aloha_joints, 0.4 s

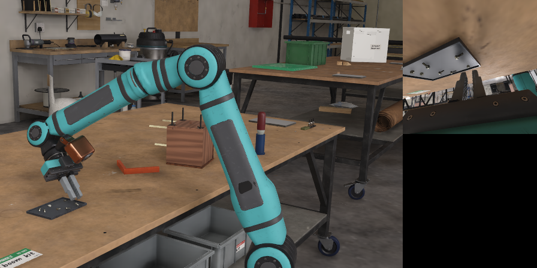R joints -18 18 103 20 101 -155, 593 252 33, -70 13 -70, -19 -98 0, 12. Base. Camera -501 1337 555, 51 -83 -21, -85 -53 3
[-0.312, 0.311, 1.790, 0.357, 1.762, -2.710, 0.11, 0.000, 0.000, 0.000]

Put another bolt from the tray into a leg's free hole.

[-0.309, 0.331, 1.798, 0.366, 1.766, -2.727, 0.11, 0.000, 0.000, 0.000]
